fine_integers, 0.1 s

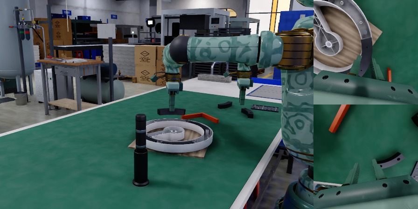R 460 -164 93, -1 0 -100, 60 -80 -1, 38. L 589 204 98, 0 1 -100, 77 -64 -1, 28. Base. Camera -244 1053 417, 72 -65 -25, -67 -74 1
46000,-16392,9330,-29766,-10002,213,3770,58948,20354,9767,-28371,-13350,7,2767,0,0,0

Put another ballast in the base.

45959,-16381,9370,-29765,-10002,204,3770,58916,20385,9000,-28373,-13354,-21,0,1,-2,0
